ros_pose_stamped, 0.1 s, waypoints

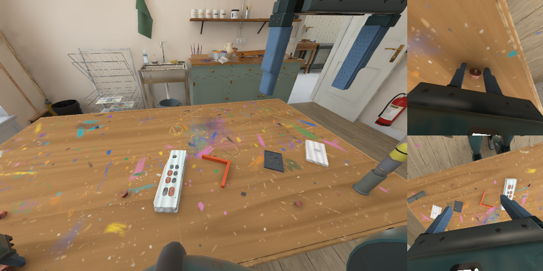R 291 -197 1184, 1 0 -100, 0 100 0, 110. L 280 442 773, 13 11 -99, -65 76 0, 40. Base. Camera 115 -16 1244, 79 -14 -60, -18 -98 0
right_pose: {position: {x: 0.2913, y: -0.1968, z: 1.1840}, orientation: {x: 0.001, y: 1.000, z: -0.001, w: 0.003}}
right_gripper: {position: 0.1100}
left_pose: {position: {x: 0.2796, y: 0.4416, z: 0.7735}, orientation: {x: -0.347, y: 0.934, z: 0.029, w: 0.079}}
left_gripper: {position: 0.0400}
base: {forward: 0.0000, left: 0.0000, turn_left: 0.000}

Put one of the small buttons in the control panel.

right_pose: {position: {x: 0.2915, y: -0.1966, z: 1.1839}, orientation: {x: 0.001, y: 1.000, z: -0.001, w: 0.003}}
left_pose: {position: {x: 0.2800, y: 0.4435, z: 0.7755}, orientation: {x: -0.347, y: 0.934, z: 0.030, w: 0.078}}
left_gripper: {position: 0.0000}
base: {forward: -0.0001, left: 0.0001, turn_left: 0.000}
